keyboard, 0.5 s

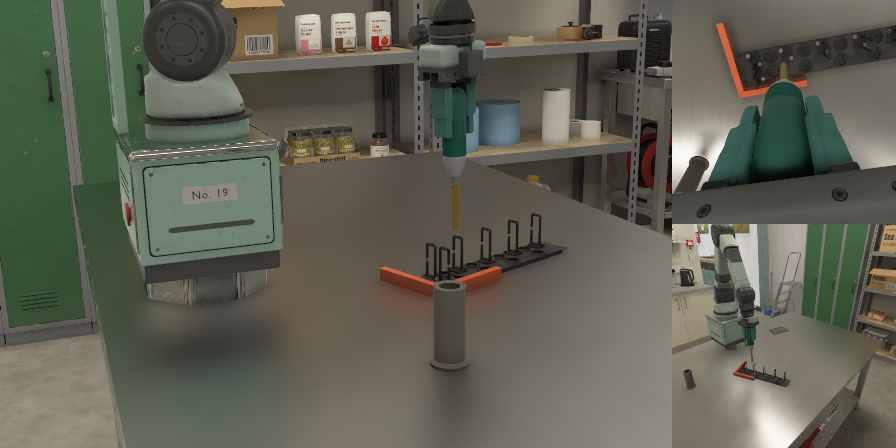R 169 213 1325, 2 100 3, 76 -4 65, 36. Camera 449, -1 26 97, 100 3 0

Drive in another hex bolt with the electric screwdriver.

> a2 f49 l1 x10
